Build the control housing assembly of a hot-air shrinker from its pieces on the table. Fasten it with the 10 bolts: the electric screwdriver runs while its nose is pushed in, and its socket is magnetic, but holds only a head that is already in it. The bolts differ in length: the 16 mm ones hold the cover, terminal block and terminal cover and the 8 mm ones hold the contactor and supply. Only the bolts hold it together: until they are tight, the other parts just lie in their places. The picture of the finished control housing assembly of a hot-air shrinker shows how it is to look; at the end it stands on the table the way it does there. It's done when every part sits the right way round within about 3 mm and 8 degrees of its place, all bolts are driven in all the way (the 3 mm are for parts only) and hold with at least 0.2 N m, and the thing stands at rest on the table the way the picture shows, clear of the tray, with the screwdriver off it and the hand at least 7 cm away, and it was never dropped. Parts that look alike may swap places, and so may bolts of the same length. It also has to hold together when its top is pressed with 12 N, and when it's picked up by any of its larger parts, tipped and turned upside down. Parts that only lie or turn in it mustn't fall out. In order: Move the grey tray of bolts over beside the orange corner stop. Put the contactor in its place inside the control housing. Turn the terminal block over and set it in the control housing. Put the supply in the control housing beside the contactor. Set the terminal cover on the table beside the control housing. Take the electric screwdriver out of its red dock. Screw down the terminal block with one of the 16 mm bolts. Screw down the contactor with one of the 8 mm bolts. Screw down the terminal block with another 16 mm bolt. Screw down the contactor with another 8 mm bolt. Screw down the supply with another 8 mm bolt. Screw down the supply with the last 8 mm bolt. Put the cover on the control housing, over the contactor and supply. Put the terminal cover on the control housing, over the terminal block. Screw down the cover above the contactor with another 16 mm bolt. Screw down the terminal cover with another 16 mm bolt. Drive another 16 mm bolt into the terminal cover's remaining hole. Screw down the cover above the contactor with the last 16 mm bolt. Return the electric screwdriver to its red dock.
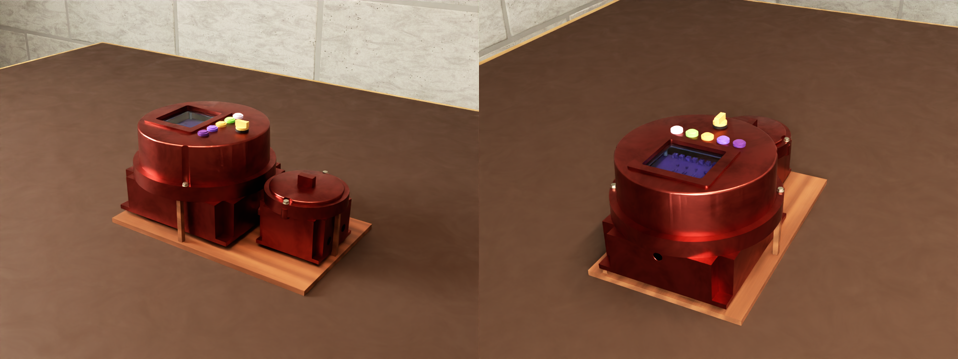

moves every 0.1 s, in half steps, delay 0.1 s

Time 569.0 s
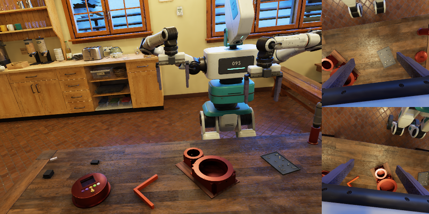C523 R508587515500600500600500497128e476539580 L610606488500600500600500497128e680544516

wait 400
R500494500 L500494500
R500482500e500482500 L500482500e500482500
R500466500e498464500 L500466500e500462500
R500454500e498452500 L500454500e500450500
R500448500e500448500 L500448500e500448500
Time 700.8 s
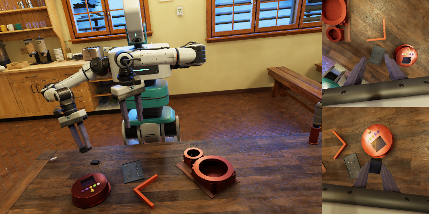C523 R400632461526593473408532521033e336586535 L462599448500600500427500432056e531539476

R530486487498498498500
R519492491498498498500
R509498496
hold
hold
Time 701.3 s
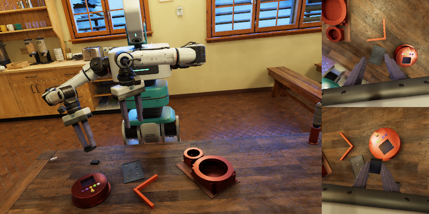C523 R405630459527592472408533520033e338588531 L462599448500600500427500432056e531540476

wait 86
R504498499 L500504500
R516498497499502494500 L502512500501498504500
R535502494496504487500 L506528499504496509500
R561508489490508477500 L510548498509492517500
R580512484487510470500 L509564496512490522500
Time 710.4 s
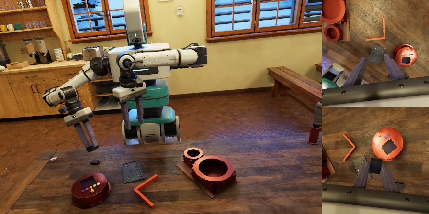C523 R413631457535588468412542522033e340592531 L463605448493600503430497429056e537545475

R594514481483510462500 L509576496513488526500
R598514481483510460500 L509578496513486528500
R598512481483510460500e530554521 L511572494513486526500
R598512481485510460500 L509560494510488521500
R598512483487508460500 L506542497507492515500
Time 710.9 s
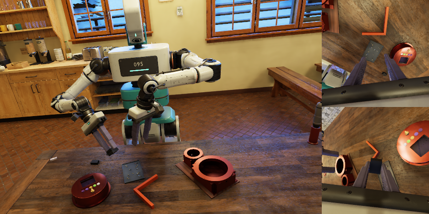C523 R437634452557568454432571521033e348606536 L466624446471595512439491421056e551562477

R595510483487506460500 L504522499503496508500
R587510487487506462500 L502508500e504500501
R573510489490506467500 L500502500500500500500
R551508491492504479500
R530504495496502489500
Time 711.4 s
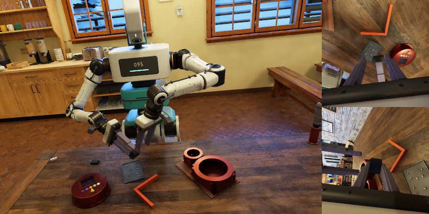C523 R460637449573540444461591515033e362621542 L466628446465593513442490419056e552564478

R512502500499502494500
hold
hold
hold
hold
hold
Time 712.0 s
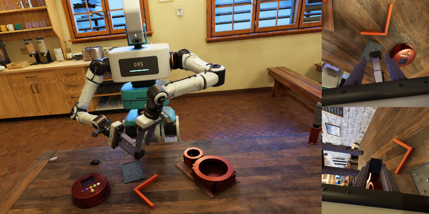C523 R462637448573537443465592515033e363622543 L466628446465593513442490419056e552564478

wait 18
L498504500
L494508503
L491516506500502502500
L487526508
L487532506
L487532506
